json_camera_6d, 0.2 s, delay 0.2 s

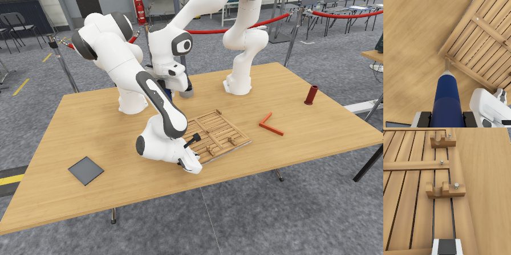R 22 129 879, 74 24 63, 43 57 -71, 0. L -111 -159 903, 5 75 66, 89 26 -36, 33. Camera 1467, -5 -75 -65
{"right": {"position": [0.022, 0.129, 0.879], "rotation": [0.525, -0.791, -0.315, 0.428, 0.565, -0.705], "gripper": 0.000}, "left": {"position": [-0.111, -0.159, 0.903], "rotation": [0.444, -0.604, 0.661, 0.895, 0.259, -0.364], "gripper": 0.033}}

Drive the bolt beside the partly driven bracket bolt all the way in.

{"right": {"position": [0.021, 0.134, 0.886], "rotation": [0.530, -0.786, -0.317, 0.427, 0.571, -0.701], "gripper": 0.000}, "left": {"position": [-0.110, -0.156, 0.907], "rotation": [0.445, -0.602, 0.663, 0.894, 0.260, -0.365], "gripper": 0.000}}
